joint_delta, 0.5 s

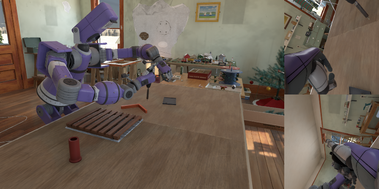R joints 103 37 -90 103 80 33 95, 534 70 1060, -20 86 47, 98 18 8, 0, tips 67 95 80, 21 35 77, 5 29 62, -11 27 57. L joints 128 67 -88 112 67 -62 7, 573 270 937, 22 32 -92, -80 60 1, 0, tips 18 -36 106, 18 -58 108, 6 -43 74, -10 -40 66. Torso joints 323. Base. Camera 970 -969 1237, -40 87 -29, 90 43 2

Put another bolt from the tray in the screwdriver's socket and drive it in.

R479595455568433530469500t497501500i500500497m500501498r500501498 L485488528428561465620501t500500500i500500500m500500500r500500500 T502 B500500500
